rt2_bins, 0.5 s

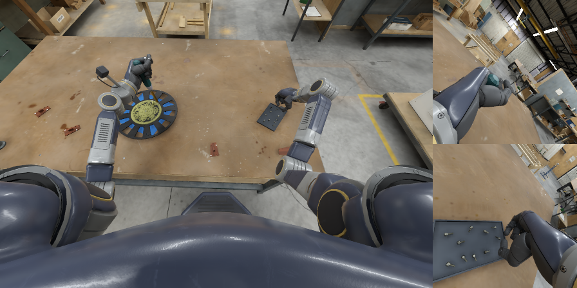R 583 -317 779, 0 0 -100, 95 32 0, 2, tips 17 35 107, 19 59 108, 6 44 75, -10 40 66, -21 39 60. L 635 237 982, 50 -87 -2, -87 -50 -7, 0, tips 35 -65 102, 21 -41 66, 5 -39 66, -9 -33 62, -22 -32 59. Base. Head 0 64. Camera 96 1 1351, 44 0 -90, 0 -100 0

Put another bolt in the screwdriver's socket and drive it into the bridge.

0 128 128 128 128 128 128 251 128 128 128 128 128 128 128 128 128 128 128 128 128 128 128 129 130 124 127 129 128 255 128 128 128 128 128 128 128 127 128 128 128 128 129 128 128 128 128 128 128 128
